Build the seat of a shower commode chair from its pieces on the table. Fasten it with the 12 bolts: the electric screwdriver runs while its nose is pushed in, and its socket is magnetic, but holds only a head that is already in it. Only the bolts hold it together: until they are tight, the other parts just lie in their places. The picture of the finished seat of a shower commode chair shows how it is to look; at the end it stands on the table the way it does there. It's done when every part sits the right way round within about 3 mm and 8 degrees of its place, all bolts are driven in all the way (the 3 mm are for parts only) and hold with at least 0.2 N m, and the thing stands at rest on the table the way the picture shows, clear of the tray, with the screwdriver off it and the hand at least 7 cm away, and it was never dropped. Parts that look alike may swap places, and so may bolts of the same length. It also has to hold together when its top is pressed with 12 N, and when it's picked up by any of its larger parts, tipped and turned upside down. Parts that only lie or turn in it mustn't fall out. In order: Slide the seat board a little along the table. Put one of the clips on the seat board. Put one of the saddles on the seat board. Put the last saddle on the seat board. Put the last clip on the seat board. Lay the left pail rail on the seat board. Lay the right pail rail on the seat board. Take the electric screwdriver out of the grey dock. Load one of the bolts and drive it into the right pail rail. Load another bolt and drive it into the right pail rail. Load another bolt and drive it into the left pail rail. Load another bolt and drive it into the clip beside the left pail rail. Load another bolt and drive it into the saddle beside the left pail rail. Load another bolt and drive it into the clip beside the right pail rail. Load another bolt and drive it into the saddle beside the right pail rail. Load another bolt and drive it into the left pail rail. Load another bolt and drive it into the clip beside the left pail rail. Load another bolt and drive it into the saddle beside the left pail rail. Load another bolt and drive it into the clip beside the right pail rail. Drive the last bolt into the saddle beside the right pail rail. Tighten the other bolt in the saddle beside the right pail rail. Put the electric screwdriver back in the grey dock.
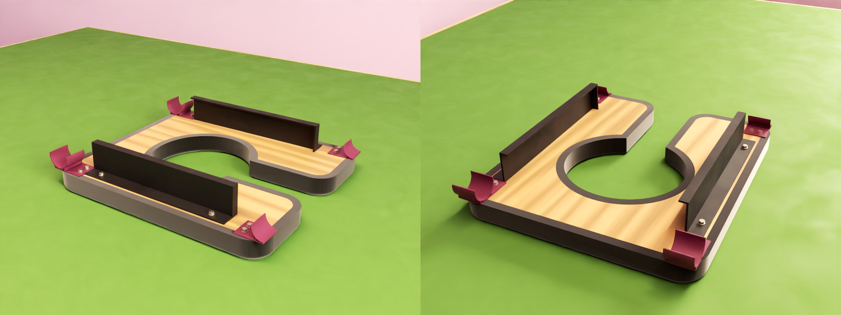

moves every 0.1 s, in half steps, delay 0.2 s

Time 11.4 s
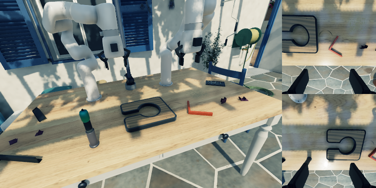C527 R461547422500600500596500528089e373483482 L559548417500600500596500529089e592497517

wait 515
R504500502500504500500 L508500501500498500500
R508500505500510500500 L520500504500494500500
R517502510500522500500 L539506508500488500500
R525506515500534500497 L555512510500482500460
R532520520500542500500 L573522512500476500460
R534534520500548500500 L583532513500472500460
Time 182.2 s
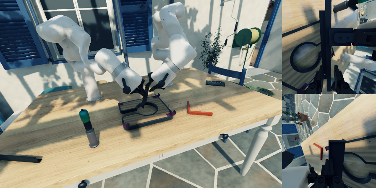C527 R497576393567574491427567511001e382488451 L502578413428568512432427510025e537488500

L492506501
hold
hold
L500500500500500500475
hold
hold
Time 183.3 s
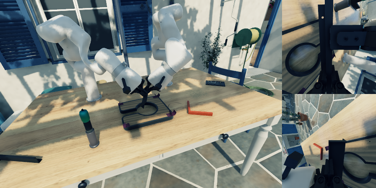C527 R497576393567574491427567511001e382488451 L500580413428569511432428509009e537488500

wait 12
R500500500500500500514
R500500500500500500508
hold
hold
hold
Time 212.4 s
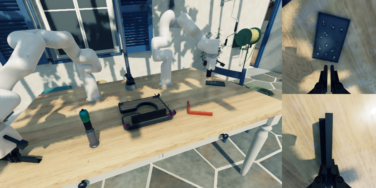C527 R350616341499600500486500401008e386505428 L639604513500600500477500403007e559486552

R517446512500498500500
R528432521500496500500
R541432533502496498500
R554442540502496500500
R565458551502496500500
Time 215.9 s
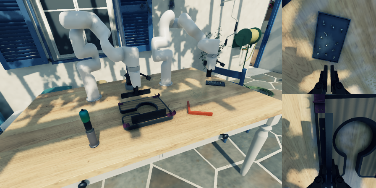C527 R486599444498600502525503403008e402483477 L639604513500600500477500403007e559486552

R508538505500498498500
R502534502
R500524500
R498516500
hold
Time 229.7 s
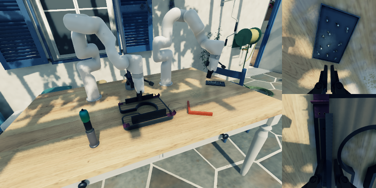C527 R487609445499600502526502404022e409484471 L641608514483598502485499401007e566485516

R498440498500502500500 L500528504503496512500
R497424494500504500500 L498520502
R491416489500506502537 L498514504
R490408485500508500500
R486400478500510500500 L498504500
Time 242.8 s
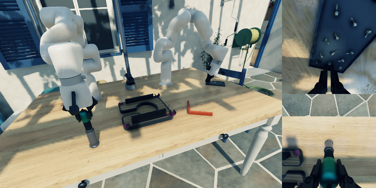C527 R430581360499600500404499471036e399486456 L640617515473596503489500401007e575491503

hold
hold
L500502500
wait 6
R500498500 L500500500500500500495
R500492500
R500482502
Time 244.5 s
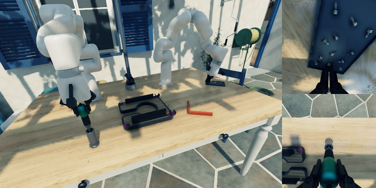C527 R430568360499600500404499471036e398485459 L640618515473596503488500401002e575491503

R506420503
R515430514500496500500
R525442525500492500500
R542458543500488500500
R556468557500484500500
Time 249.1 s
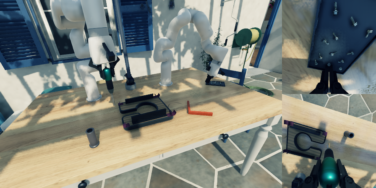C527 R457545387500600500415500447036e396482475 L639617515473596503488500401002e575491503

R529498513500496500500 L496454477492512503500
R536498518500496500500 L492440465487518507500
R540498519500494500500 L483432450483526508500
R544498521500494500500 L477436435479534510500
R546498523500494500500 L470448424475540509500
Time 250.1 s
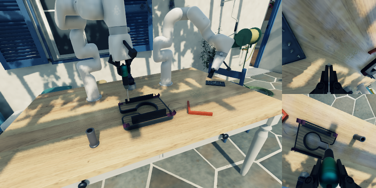C527 R477545397500600500420500440036e401483471 L627597485460591487443465426002e564484517

R544498521500494500500 L433500418468536502500
R544498519500494498500 L424502419468536502500
R546500523500494498500 L422500421466534500500
R544496521500494500500 L419500431466532500500
R544498521500494500500 L414500438466532498500
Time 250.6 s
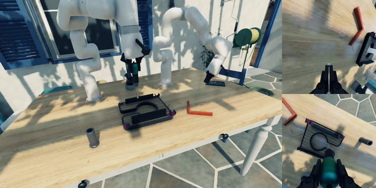C527 R489545403500600500424500435036e405484468 L608596462452584476424446464002e561483518

R546498521498494500500 L408498441466532498500
R544498523500494500500 L407498447464530496500
R544498523500494500500 L405498453462530496500
R544498519500494500500 L400498459460532496500
R546498523500494500500 L397498466458532493500
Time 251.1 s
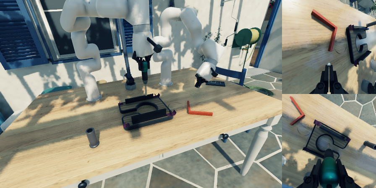C527 R501545408500600500427500431036e410486464 L583596447445576465418443506002e557482524

R544498521500494500500 L394500472455532491500
R544496521500494498500 L398500477453532491500
R546500523500494498500 L398500475451534491500
R546500523498494500500 L407498468451530489500
R546500521498494500500 L410498460449530486500
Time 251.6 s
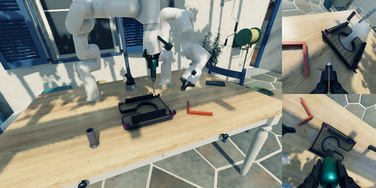C527 R514545415500600500432500427036e417490461 L553596438437562454425465556002e554482528

R548502523500494500500 L416500457453526487500
R548504523500494500500 L432500456461520490500
R544506521500494500500 L452498460471514493500
R540508521500494500500 L469500472478510496500
R530506515 L488500485488504497500
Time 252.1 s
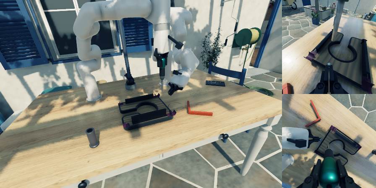C527 R527546421500600500436500423036e427496458 L535595427432550446437497577002e552482520

R521502510500498498500 L494500495
R509500505500498498500
hold
hold
hold
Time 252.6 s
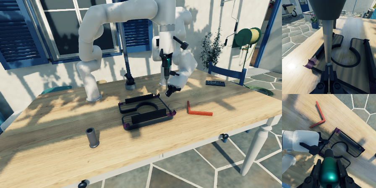C527 R530547423500600500438500422036e430498457 L533595425432549446437500578002e552482518

hold
R500498500
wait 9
L502494500
L502488500
L504486500
L502486500
L500488500
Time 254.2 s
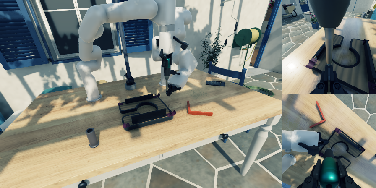C527 R530547423500600500438500422036e430498457 L534593426432549445437500578002e552482521

L500492500
L500494500
L500492500
hold
hold
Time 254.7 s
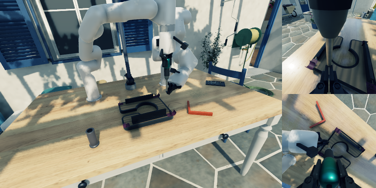C527 R530547423501600500438500422036e430498458 L534591426432550446437500578002e552482524

hold
hold
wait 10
R500500500500516500500
R500500500500540500500
R500500500500554500500
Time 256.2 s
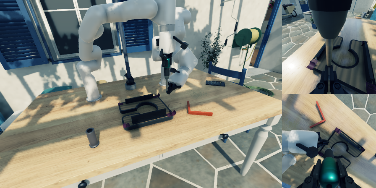C527 R530547423500600500437500423036e430498458 L534591426432550446437500578002e552482524

R500500502500556500500
R502498502500554500500
R502498502500554500500
R500498500500538500500
hold
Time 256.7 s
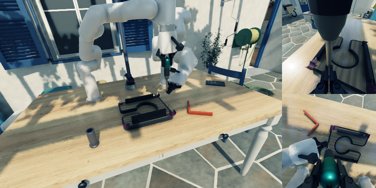C527 R530547423500600500408500462036e431498459 L534591426432549446437500578002e552482524

hold
R500498500500500500500
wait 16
L500500500500500500514
hold
hold
L502500500
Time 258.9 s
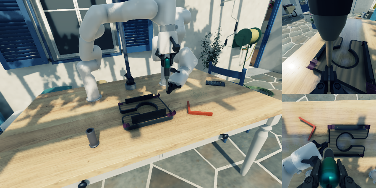C527 R530547423500600500404500474036e431498459 L534591426432549446437500578003e552482524

L504498502500500500495
L513494508502500500500
R498498502 L527492515506498501500
R485496504 L546494517512494499500
R469496509 L564498519520492498500
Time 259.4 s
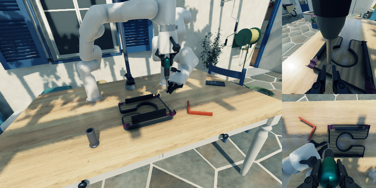C527 R530547423500600500404500474036e431498459 L538590428433551446436498577007e553482526

R450494515 L583504517528488497500
R433500525 L597512519534486498500
R418502529 L602518519539484496500
R408506530 L604518520537482496500
R406508530502500502500 L602516523533482496500
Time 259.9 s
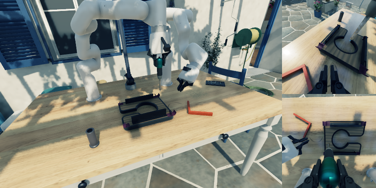C527 R516547428500600499404500473036e416487467 L559592433440565454428480567007e554482527

R404510534 L605514530533480494500
R406512532 L601510533531482493500
R406512534 L600510541529482493500
R406512534 L597508547527482493500
R412514530e426504552 L591506550527482493500
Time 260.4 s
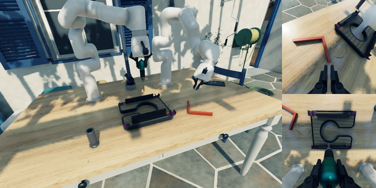C527 R488551438500600500404500473036e394482483 L589596443451581467416467543007e557482521

R416522529 L590504556527480493500
R423530526502500502500 L588504562525480493500
R442538516 L581502565523482490500
R457548507 L578502573525480491500
R476550501 L576500579523478490500
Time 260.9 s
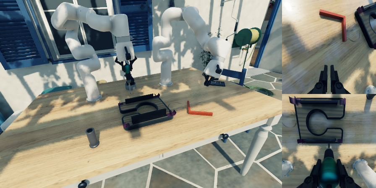C527 R469558444500600500404500473036e377484496 L611597457461589478409466521007e560483519

R491546495 L572500580523478489500
R501538492 L569500586524478487500
R503528494 L559500583524478487500
R502514496 L555502589524474485500
R500510498 L549506588524474485500
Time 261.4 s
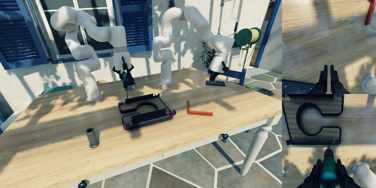C527 R467570443499600500404499474036e377484495 L631597482476597492404475492007e561483521

L544518589524474485500
L539528583522476482500
R500498500 L532544574520478484500
L527558565518480484500e521508458
L517562546513486487500
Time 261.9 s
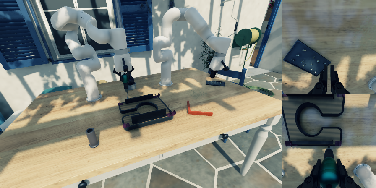C527 R467572443499600500404499474036e378484495 L641602502489599506406491468007e563483522

L513552530507490491500
L504538517505494494500
L499526506
L500512502
L498506500
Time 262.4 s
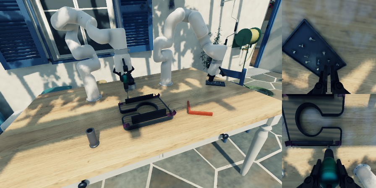C527 R467572443499600500404499473036e378484495 L644615510494599513409500459007e568486511

hold
hold
hold
hold
hold
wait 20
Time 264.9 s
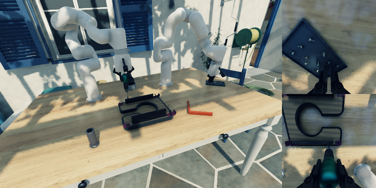C527 R467572443499600500404499474036e378484495 L644615510495599513409500460007e568486510

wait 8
R500500498 L500502500
R500502498 L500506502
R500504498 L500510502
R500504500 L500510502
L498508500
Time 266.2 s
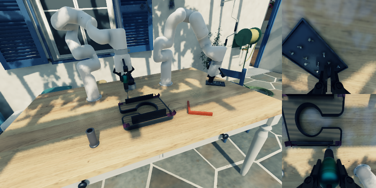C527 R467572442499600500404499474036e378484495 L644616510495599513409500459007e569487509

R500502502 L500506502
L500504500
R500502500 L500504500
R500502500 L500502500
R500504500 L500502502
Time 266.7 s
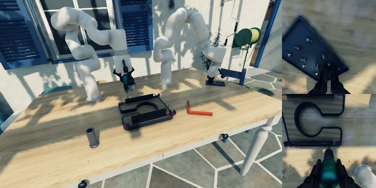C527 R467573442499600500404499473036e378484495 L644618510495599513409500460007e570487508

hold
hold
R500498502
R500500500
R500500500
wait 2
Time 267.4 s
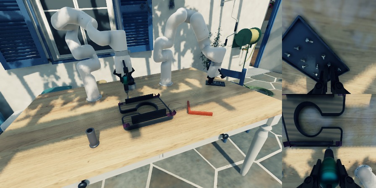C527 R467574443499600500404499473036e379483495 L644618511495599513409500460007e570488508

hold
hold
hold
hold
hold
hold
hold
hold
hold
hold
R500500500
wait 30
R500502500
R500504500
R498506500 L500502500
R498508502
R498510502
R498512502 L500502500500502500495
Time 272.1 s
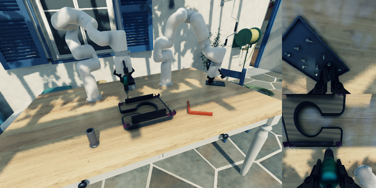C527 R467575443499600500404499474036e379483495 L644618511495599513409500460007e570488508

R498512502
R498512502
hold
hold
hold
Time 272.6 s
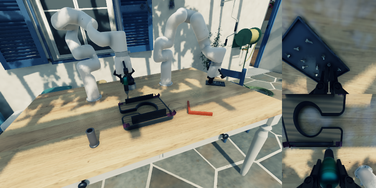C527 R467575443499600500404499474036e379483495 L644618511495599513408500460002e570488508

R498512502
hold
hold
L498500502
R496512502 L498498502
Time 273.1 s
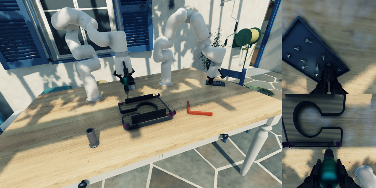C527 R467575443499600500404499474036e379483494 L644618511495599513408500460002e570488508

L498488498
L501474494500502500500
R498512502 L497456488500506502500
L492442479500510504500
R498512502 L490430465500514504500
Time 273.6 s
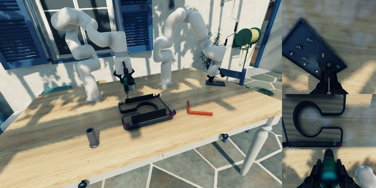C527 R467576443499600500404499474036e379483494 L643612509495599513407500463002e567485513

L483424454501518506500
L474434441501522508500
L466450428501526510500
L457470415501530512500
L454486408499530510500
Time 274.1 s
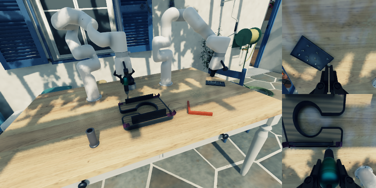C527 R467576443499600500404499474036e379483494 L638596496492599514402495479002e559482527

L448498406499530510500
L448500410499528510500
L439500413497526510500
L432500420497524508500
L425502429497522508500
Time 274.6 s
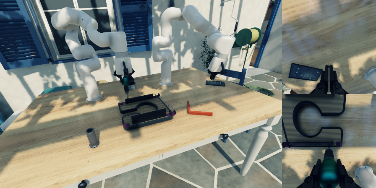C527 R467576443499600500404499473036e379483494 L624595472487598516401486506002e559483521

L419500431497522508500
L415498434497520508500
L415498434499520508500
L413500434499520508500
L414500436497520508500
